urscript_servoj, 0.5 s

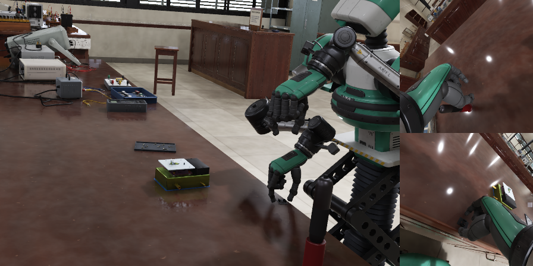R joints 57 11 -85 113 12 -105 91, 372 84 16, 0 0 -100, 100 -7 0, 22, tips 15 21 125, 15 73 125, 6 44 74, -10 40 66, -21 39 60. L joints 65 64 -30 115 64 -92 35, 519 296 276, -1 0 -100, -100 0 1, 19, tips 15 -23 124, 15 -71 126, 6 -44 74, -9 -40 66, -21 -39 59. Torso joints 207. Base. Camera 1098 1225 540, -36 -89 -26, -93 36 8
servoj([1.0001, 0.1950, -1.4848, 1.9691, 0.2034, -1.8284, 1.5882]) # right
rq_move(197) # right
set_thumb([0.015, 0.021, 0.125]) # right
set_index([0.015, 0.073, 0.125]) # right
set_middle([0.006, 0.044, 0.074]) # right
set_ring([-0.010, 0.040, 0.066]) # right
set_little([-0.021, 0.039, 0.060]) # right
servoj([1.1312, 1.1219, -0.5176, 2.0069, 1.1150, -1.6079, 0.6147]) # left
rq_move(204) # left
set_thumb([0.015, -0.023, 0.124]) # left
set_index([0.015, -0.071, 0.126]) # left
set_middle([0.006, -0.044, 0.074]) # left
set_ring([-0.009, -0.040, 0.066]) # left
set_little([-0.021, -0.039, 0.059]) # left
set_torso([0.207])
set_base([0.000, 0.000, 0.0000])

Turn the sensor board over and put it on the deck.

servoj([0.9795, 0.1640, -1.4711, 1.9462, 0.1836, -1.8913, 1.6455]) # right
set_thumb([0.015, 0.022, 0.125]) # right
set_little([-0.021, 0.039, 0.059]) # right
rq_move(203) # left
set_thumb([0.015, -0.022, 0.125]) # left
set_middle([0.006, -0.044, 0.075]) # left
